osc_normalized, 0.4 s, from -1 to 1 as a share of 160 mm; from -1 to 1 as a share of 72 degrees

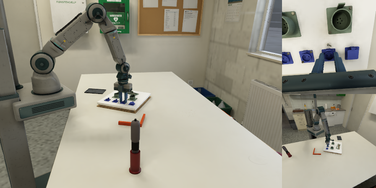R 488 -123 49, 0 0 -100, 50 -87 0, 25. Base. Camera -253 -1186 569, 60 72 -34, 77 -64 2

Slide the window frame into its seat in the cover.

[0.000, 0.000, 0.000, 0.000, 0.000, 0.000, 0.29, 0.000, 0.000, 0.000]
